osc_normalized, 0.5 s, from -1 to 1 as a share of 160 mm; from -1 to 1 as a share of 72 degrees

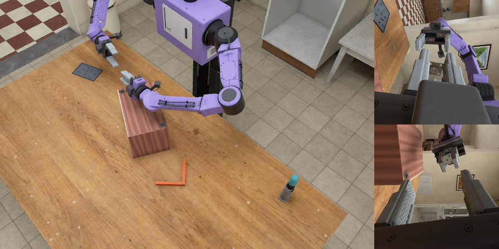R 393 -160 1028, 14 99 -4, -13 6 99, 66. L 438 -12 1053, -2 -100 -4, -32 -3 95, 23. Base. Camera 929 951 2122, -39 -44 -81, -74 67 0

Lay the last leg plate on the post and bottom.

[-0.275, -0.597, -0.376, -0.348, -0.235, 0.078, -0.41, -0.238, 0.075, -0.080, 0.287, -0.492, -0.135, 0.57, 0.000, 0.000, 0.000]
